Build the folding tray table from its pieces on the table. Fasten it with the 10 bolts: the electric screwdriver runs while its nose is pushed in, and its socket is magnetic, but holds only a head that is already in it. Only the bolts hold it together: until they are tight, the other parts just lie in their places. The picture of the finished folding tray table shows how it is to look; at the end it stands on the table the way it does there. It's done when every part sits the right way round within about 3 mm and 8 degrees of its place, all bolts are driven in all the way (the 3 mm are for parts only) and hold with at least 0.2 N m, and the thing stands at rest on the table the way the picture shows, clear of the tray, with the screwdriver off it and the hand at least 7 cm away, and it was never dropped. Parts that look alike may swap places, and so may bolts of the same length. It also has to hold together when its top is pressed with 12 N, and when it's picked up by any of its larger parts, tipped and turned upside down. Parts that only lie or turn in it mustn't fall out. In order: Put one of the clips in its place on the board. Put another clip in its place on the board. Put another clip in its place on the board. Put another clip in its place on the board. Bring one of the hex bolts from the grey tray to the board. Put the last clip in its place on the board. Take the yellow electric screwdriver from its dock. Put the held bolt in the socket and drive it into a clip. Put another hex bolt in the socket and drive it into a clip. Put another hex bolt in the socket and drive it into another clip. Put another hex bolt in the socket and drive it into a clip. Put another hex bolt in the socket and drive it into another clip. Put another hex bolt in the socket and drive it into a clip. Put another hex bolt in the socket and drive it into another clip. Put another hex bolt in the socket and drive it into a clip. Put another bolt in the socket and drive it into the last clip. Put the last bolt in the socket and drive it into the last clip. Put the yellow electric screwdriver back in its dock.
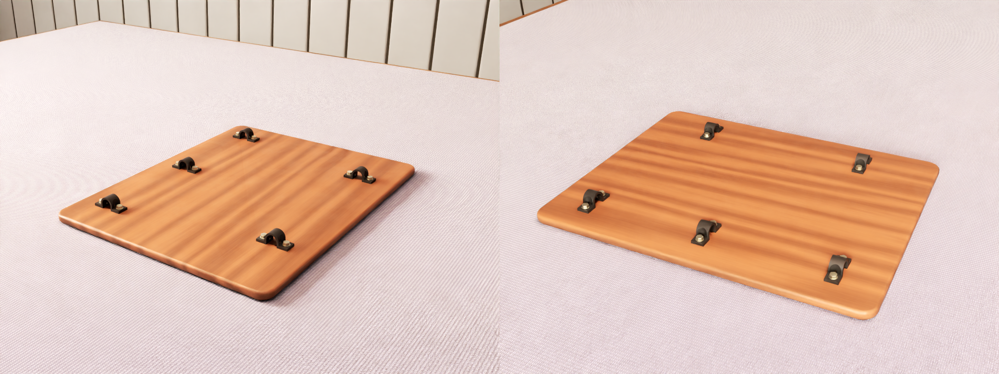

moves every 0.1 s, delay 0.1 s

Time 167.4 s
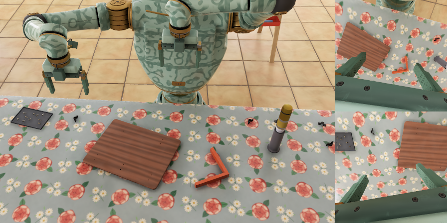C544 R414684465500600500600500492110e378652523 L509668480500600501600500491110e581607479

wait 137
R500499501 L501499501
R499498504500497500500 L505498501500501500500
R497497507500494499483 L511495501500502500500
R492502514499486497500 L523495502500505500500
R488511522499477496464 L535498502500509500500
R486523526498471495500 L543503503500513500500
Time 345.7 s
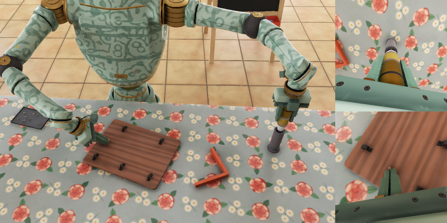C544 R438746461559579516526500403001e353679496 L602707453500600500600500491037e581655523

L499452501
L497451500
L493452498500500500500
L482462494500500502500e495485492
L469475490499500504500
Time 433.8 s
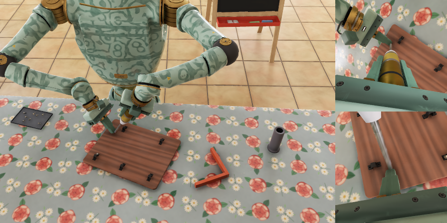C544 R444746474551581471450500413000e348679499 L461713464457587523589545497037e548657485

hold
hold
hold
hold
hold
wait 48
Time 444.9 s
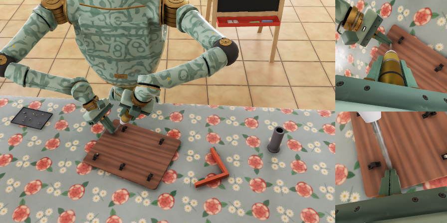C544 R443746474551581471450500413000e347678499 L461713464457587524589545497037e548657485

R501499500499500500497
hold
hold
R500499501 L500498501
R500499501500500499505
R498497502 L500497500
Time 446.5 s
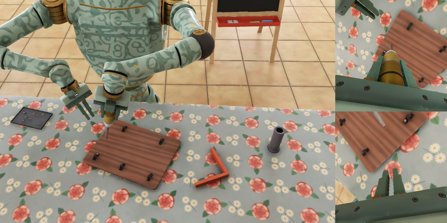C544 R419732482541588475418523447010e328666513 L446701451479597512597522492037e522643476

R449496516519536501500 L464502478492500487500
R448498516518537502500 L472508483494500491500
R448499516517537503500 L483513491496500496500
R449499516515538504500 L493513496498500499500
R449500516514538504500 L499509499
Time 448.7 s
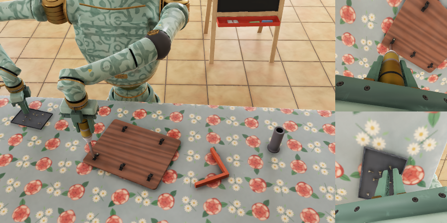C544 R345747505500600500479500598010e310659560 L428707441500600500600500491037e491644477

R500499501
hold
hold
hold
hold
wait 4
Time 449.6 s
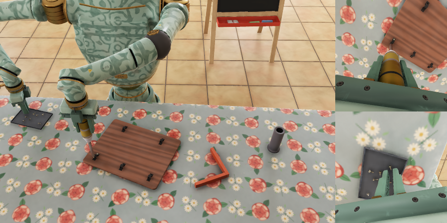C544 R345747505500600500479500598010e310659560 L428707441500600500600500491037e491644477

hold
hold
hold
hold
hold
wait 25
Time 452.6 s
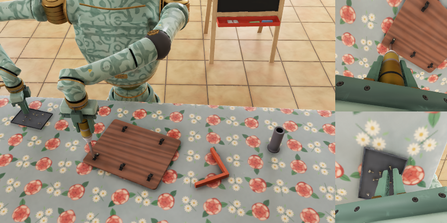C544 R345747505500600500479500598010e310659560 L428707441500600500600500491037e491644477

hold
hold
hold
hold
hold
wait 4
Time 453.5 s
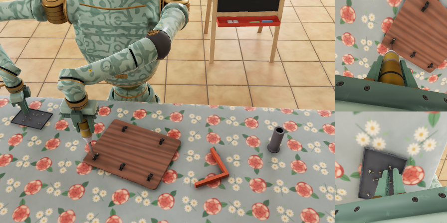C544 R345747505500600500479500598010e310659560 L428707441500600500600500491037e491644477

hold
hold
hold
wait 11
L500499501
R500499501500501500500 L500501500
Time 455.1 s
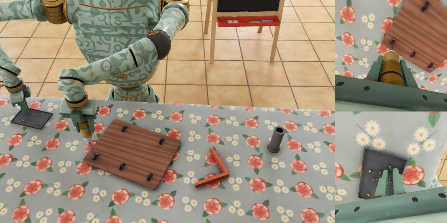C544 R345747505500600500479500598010e310659560 L428707441500600500600500491037e491644477

L500503500
R501500500 L500503501
L500501501
R500500501
R499501501
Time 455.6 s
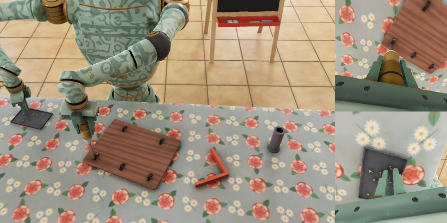C544 R345747505500600500479500598010e310659560 L428708440500600500600500491037e491645476

R500502501 L500499501
R500503501
R500504501
R500504500
R500503500 L500499501
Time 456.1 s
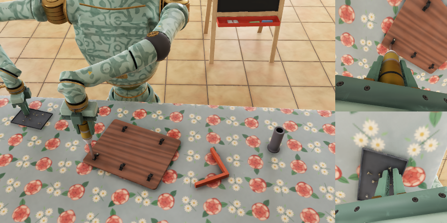C544 R345749505500600500479500598010e310660559 L428709440500600500600500491037e490645477

R500502501 L501500500
hold
L500501500
L500502501
hold
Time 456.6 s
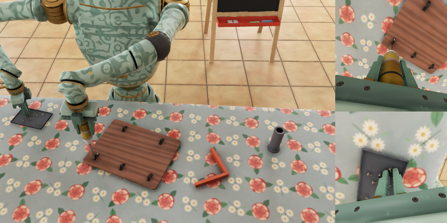C544 R345749505500600500479500598010e310660559 L428709440500600500600500491037e490645476

hold
hold
hold
hold
hold
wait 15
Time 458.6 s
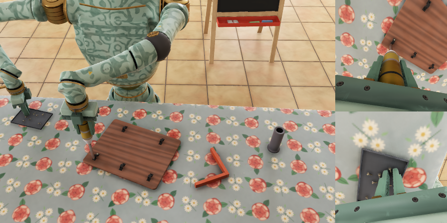C544 R345749505500600500479500598010e310660559 L428709441500600500600500491037e491645476

hold
hold
hold
hold
hold
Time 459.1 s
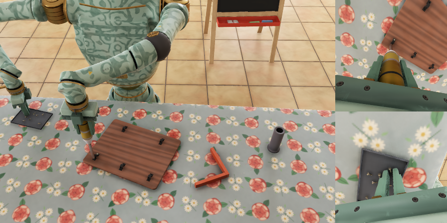C544 R345749505500600500479500598010e310660559 L428709441500600500600500491037e491645476

hold
hold
hold
hold
hold
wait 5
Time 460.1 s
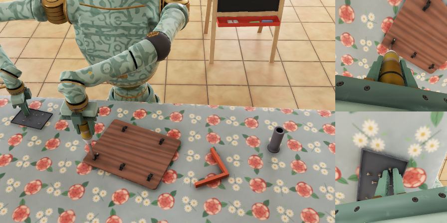C544 R345749505500600500479500598010e310660559 L428709441500600500600500491037e491645476

hold
hold
hold
hold
hold
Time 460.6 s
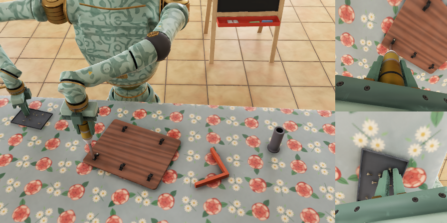C544 R345749505500600500479500598010e310660559 L428709441500600500600500491037e491645476

hold
hold
hold
hold
hold
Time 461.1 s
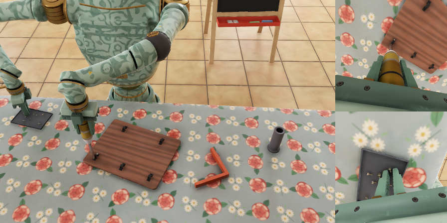C544 R345749505500600500479500598010e310660559 L428709441500600500600500491037e491645476

R501501500500500500490 L500500500
L501499500
L501499500
L501498500
hold
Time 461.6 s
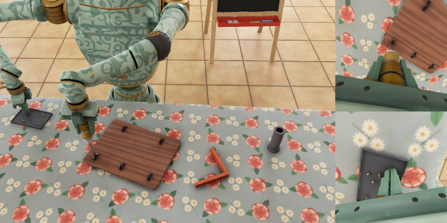C544 R345749505500600500479500598001e310660559 L428709441500600500600500491037e491645476

hold
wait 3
L500499501
hold
hold
L500500500
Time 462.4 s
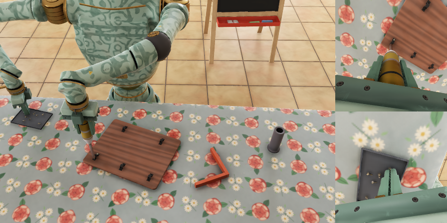C544 R345749505500600500480500598001e310660559 L428709441500600500600500491037e491645476

hold
L500500500
hold
L500499501
hold
hold
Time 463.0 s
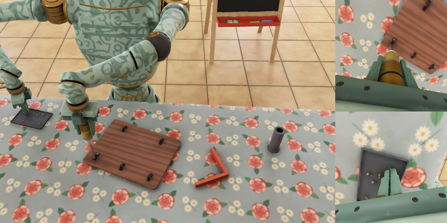C544 R345749505500600500480500598001e310660559 L428709441500600500600500491037e491646476

hold
hold
hold
hold
hold
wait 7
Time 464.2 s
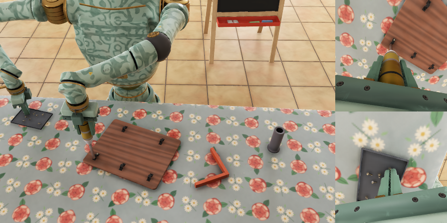C544 R345749505500600500480500598001e310660559 L428709441500600500600500491037e491646476

hold
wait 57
R500500500
R500497500
R501493500
R505484499499497499500 L500499501
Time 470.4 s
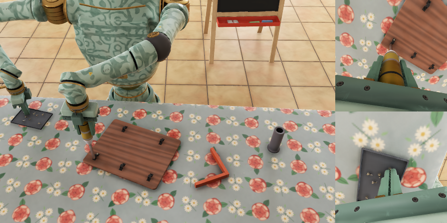C544 R345749505500600500479500598001e310660559 L428709441500600500600500491037e491646476

R510476497498492498500
R521473493496482495500 L500500501
R533473490494472492500
R543477486491465491500 L500500500
R548483484488461491500
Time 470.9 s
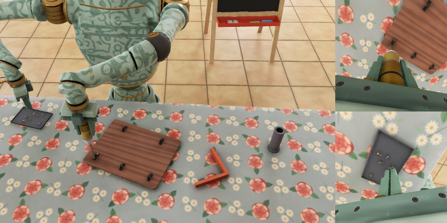C544 R354737502508600495456508589001e310658561 L428710441500600500600500491037e491646476

R551487483485459491500e502498478
R552489483483459492500
R553491483481460493500
R553493483480461494500
R553495483477462495500e508505467
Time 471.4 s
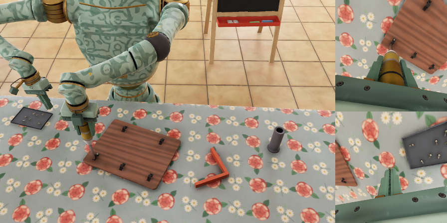C544 R381730493530594482411534531001e311658548 L428710441500600500600500491037e490646477

R553496483475463496500
R553497482474464497500
R553498482472465498500
R552500483470467499500
R552501484469469499500
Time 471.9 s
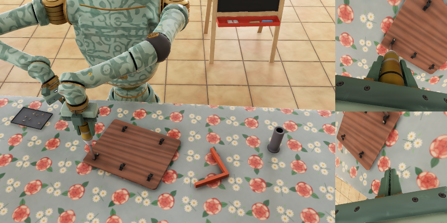C544 R409729483551581470419534452001e317663529 L428710440500600500600500491037e490646476

R552505484472474500500
R551509484477479500500
R545515485485487500500
R537521487492494500500
R526525491
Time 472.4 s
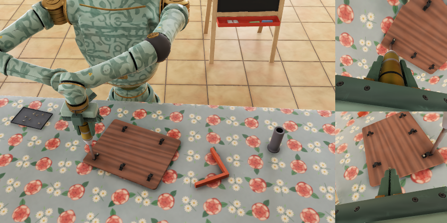C544 R435733474565566463449503414001e332675511 L428710440500600500600500491037e490646476

R515526495
R506522499 L500500501
R501517501
R499511500
R500507500500500500500
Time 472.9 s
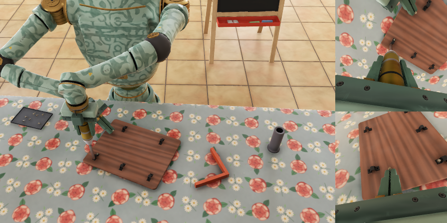C544 R443744471566565462450500413001e340685508 L428710441500600500600500491037e491646476

R500504500
R500504501
hold
hold
hold
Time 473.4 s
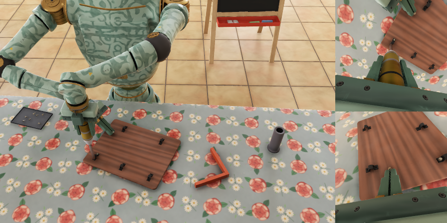C544 R443746471566564462450500413001e340686509 L428710441500600500600500491037e491646476

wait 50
L500501500
L500502500
L500503500
L500504500
hold
hold
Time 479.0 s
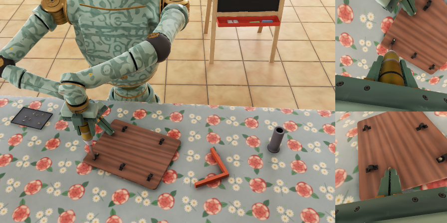C544 R443746471566564462450500413001e340687509 L428710441500600500600500491037e491647476

hold
L500503501
hold
hold
hold
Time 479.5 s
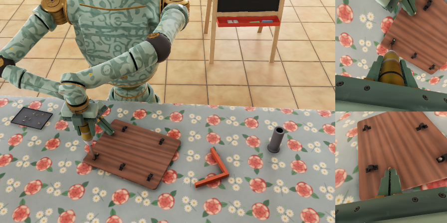C544 R443746471566564462450500413001e340687509 L428711441500600500600500491037e491647476

hold
L500502500
hold
hold
hold
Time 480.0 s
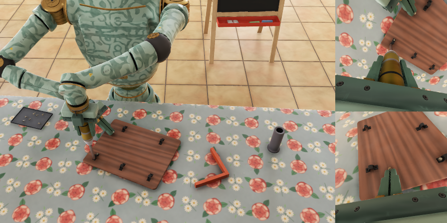C544 R443746471566564462450500413001e340687509 L428711441500600500600500491037e491647476

hold
hold
hold
hold
hold
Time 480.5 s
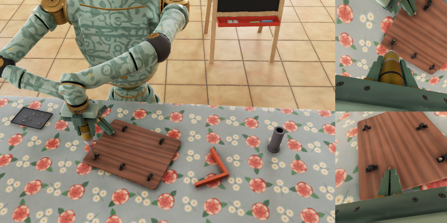C544 R443746471566564462450500413001e340687509 L428711441500600500600500491037e491647476

hold
L500500500
hold
hold
hold
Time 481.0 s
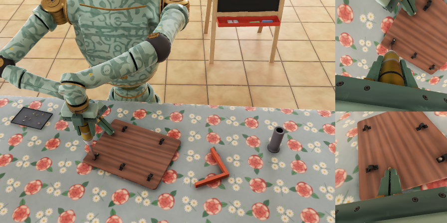C544 R443746471566564462450500413001e340687509 L428710441500600500600500491037e491647476

hold
hold
hold
hold
hold
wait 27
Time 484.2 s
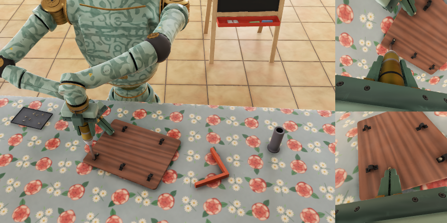C544 R443746471566564462450500413001e340687509 L428711441500600500600500491037e491647476

hold
hold
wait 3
L500502500
L500503500
L500504500
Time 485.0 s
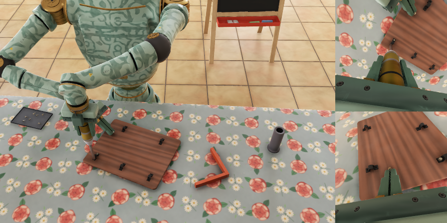C544 R443746471566564462450500413001e340687509 L428711441500600500600500491037e491647476

hold
hold
hold
hold
hold
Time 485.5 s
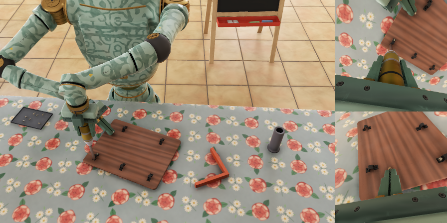C544 R443746471566564462450500413001e340687509 L428711441500600500600500491037e491647476

hold
hold
hold
L500503500
hold
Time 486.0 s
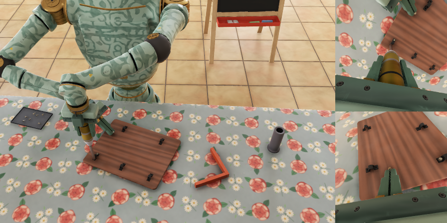C544 R443746471566564462450500413001e340687509 L428711441500600500600500491037e490647476

hold
hold
hold
hold
hold
